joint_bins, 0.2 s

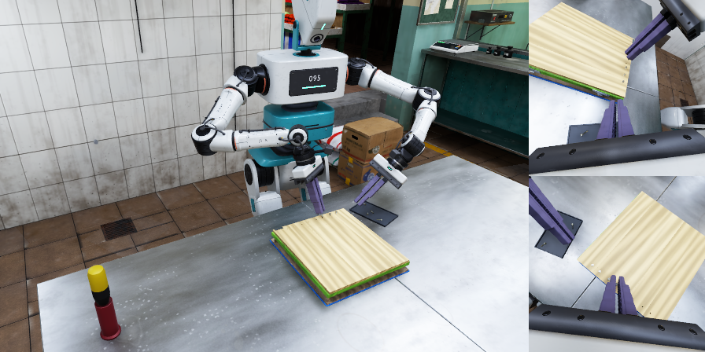R joints 55 45 -65 114 58 -79 26, 478 -135 850, 30 22 -93, 60 -80 0, 6. L joints 74 38 -94 88 -65 50 -24, 468 31 836, -8 -66 -75, -83 -38 42, 5. Torso joints 354. Base. Camera 1407 -735 1555, -81 35 -47, 39 92 2

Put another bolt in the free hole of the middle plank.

123 130 127 130 121 132 137 11 149 120 110 130 114 143 187 15 128 128 128 128
